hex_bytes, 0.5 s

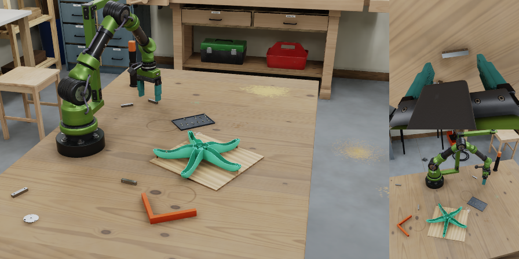R -199 772 1933, 0 100 0, 80 0 -59, 84. Camera 809, 0 44 90, 100 1 0

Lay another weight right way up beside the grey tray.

82782281981172085554F
